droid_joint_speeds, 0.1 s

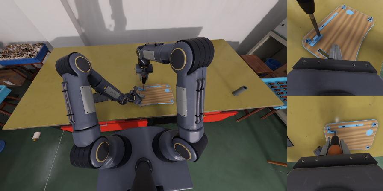R joints -32 46 -17 81 -8 61 24, 519 -50 163, 0 0 -100, 0 -100 0, 34. L joints -6 57 3 120 143 31 -20, 442 -38 26, 39 -67 -63, -86 -50 0, 0. Torso joints 481. Base. Camera 40 -6 719, 51 -5 -86, -9 -100 0

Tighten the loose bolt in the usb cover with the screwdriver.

[0.01, 0.03, 0.00, -0.05, 0.00, 0.02, -0.01, 0.78, 0.00, 0.00, 0.00, 0.00, 0.00, 0.00, 0.00, 0.96, 0.000, 0.000, 0.000, 0.00]
